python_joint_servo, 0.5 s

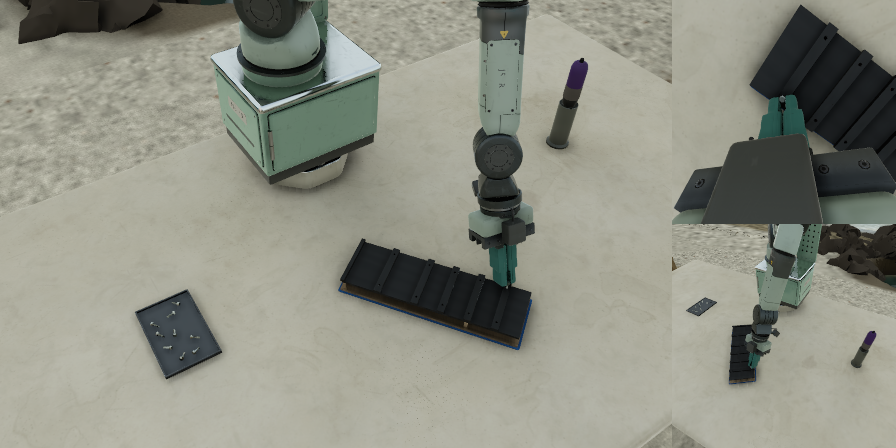R joints -36 58 -20 110 -24 -6 62, 501 107 48, 39 -7 -92, -17 -99 1, 6. Camera 944 -500 898, -59 36 -72, 53 85 -1
arm.servo_j([-0.628, 1.006, -0.342, 1.919, -0.410, -0.099, 1.076])
arm.gripper.move(0.006)

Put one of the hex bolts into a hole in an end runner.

arm.servo_j([-0.629, 1.017, -0.343, 1.914, -0.407, -0.104, 1.076])
arm.gripper.move(0.000)
